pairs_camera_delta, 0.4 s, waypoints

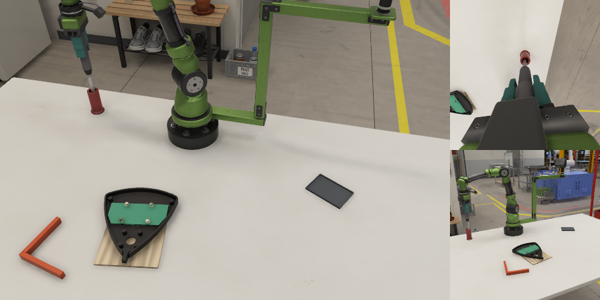R -455 -319 1309, 0 74 67, -1 -67 74, 35. Camera 878, 0 -74 -67

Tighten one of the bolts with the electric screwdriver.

position x=+21 y=+0 z=-73 rotation rx=-0.3 ry=-6.8 rz=-6.0 grip=-35
